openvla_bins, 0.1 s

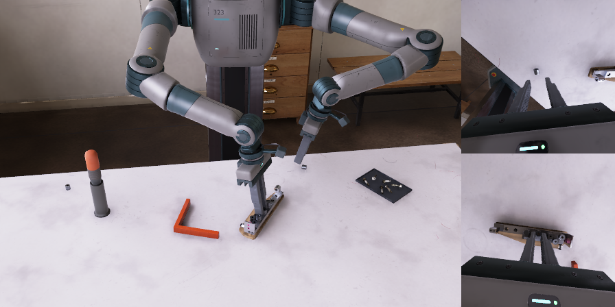R 88 158 1506, 16 85 50, -47 51 -72, 15. L 230 7 1708, -22 74 63, -38 53 -76, 40. Base. Camera 1032, -1 -82 -57

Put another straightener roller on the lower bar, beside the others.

128 128 128 128 128 128 39 128 128 128 128 128 128 79 128 128 128
